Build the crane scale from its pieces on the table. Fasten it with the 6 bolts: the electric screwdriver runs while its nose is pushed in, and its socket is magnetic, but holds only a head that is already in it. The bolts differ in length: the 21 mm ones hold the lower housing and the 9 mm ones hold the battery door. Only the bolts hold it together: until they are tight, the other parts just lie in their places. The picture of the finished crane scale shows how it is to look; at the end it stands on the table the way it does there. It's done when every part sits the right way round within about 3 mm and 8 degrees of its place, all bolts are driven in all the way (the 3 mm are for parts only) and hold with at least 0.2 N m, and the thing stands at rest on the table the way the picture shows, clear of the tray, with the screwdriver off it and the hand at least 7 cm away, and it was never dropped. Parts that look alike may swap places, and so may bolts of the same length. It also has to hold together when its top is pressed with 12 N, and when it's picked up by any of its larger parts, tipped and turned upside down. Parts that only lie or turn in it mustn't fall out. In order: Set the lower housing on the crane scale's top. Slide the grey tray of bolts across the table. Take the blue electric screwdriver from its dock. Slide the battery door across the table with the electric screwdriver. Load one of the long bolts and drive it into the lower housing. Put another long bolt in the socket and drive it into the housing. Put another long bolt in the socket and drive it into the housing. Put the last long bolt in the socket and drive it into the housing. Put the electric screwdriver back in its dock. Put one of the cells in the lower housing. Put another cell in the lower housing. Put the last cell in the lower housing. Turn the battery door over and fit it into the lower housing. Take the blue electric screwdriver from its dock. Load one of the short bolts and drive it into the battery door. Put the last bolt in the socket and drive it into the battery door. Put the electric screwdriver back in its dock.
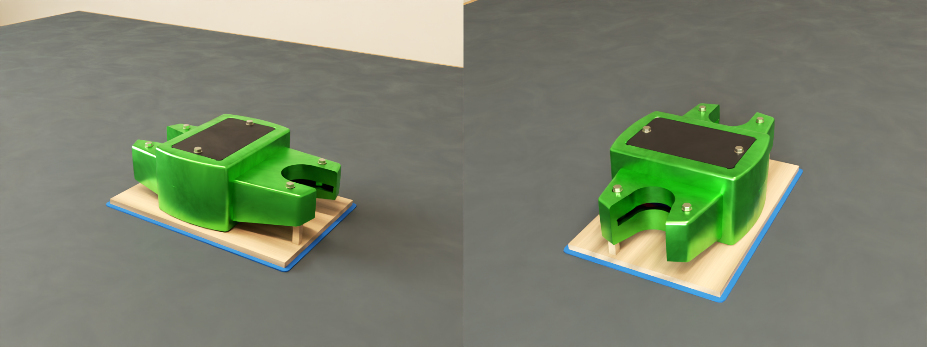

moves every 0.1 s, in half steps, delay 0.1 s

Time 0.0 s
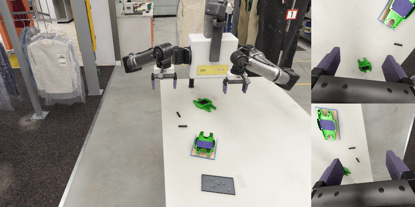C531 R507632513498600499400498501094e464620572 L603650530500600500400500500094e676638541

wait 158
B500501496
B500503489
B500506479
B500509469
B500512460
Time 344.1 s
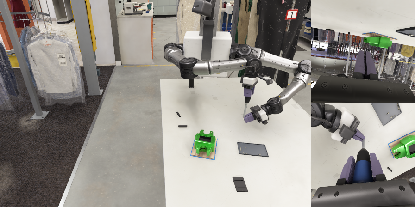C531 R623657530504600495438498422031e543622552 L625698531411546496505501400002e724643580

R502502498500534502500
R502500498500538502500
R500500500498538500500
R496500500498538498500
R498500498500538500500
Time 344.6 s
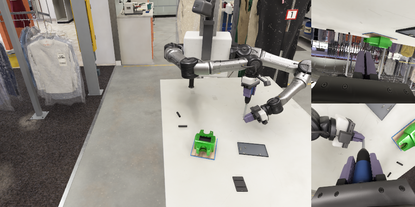C531 R623657530502600494418498442031e544622552 L625698531412547496505501400002e724643580

R498500498500538500500
R500500498500538500500 L502500500
R500500498500538500500
R502500498500538502500
R498500500498538500500
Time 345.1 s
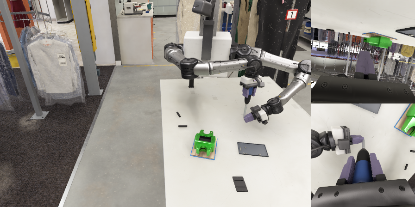C531 R623657530500600494404498474031e545622552 L625698531411546496505501400000e724643580

R500500500498538500500
R498500498500538500500
R498500498500538500500
R500500500498536500500
R500500500498536500500
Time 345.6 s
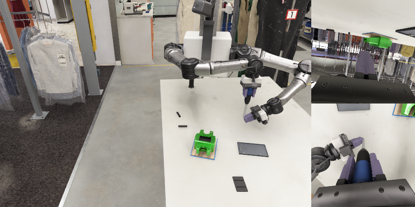C531 R622658530497600494400498509031e545623552 L625698531411546496505501400000e724643580

R500500498500538500500
R500500498500538500500
R500500500498538500500
R500500500498538500500
R500500500498538500500
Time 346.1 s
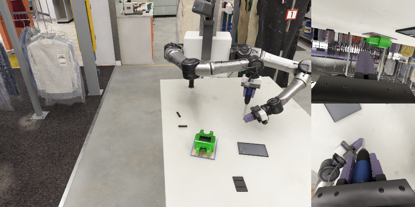C531 R622658530495600495409498542031e546623552 L625698531412546496505501400000e724643580

R498500498500538498500
R498500500498538498500
hold
R502500500498494500500
R502500496500480500500
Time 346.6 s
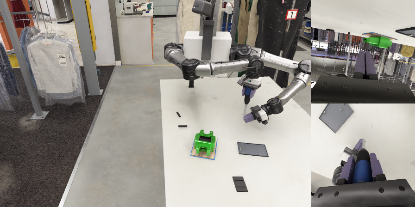C531 R622658531494600496426498568031e547624552 L625698531412546496505501400000e724643580

hold
R500500498
hold
hold
hold
